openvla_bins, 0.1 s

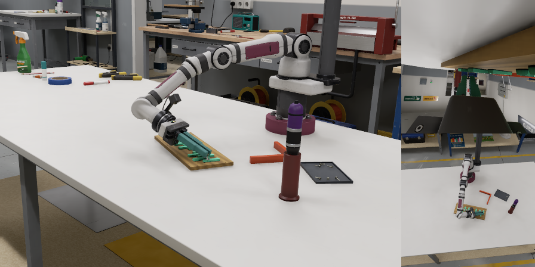R 12 50 1337, 74 51 -43, 60 -21 77, 6. Camera 1213, 2 -96 -27

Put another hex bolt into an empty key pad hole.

128 128 128 128 128 128 11
